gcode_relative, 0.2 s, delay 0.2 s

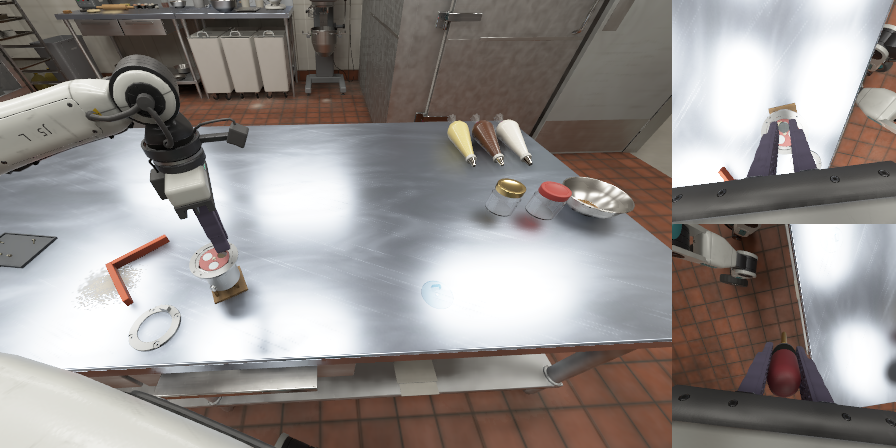R 383 -368 264, 0 1 -100, 100 2 0, 36. L 380 326 139, 0 0 -100, -73 -68 0, 17. Base. Head 18 45. Camera 147 25 497, 67 22 -71, 31 -95 0

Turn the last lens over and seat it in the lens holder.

T1 G91 G1 X0.0 Y0.0 Z0.0 A0.0 B0.0 C0.0 S25.7
T2 G91 G1 X0.2 Y0.6 Z-7.4 A0.0 B0.0 C0.0 S14.9
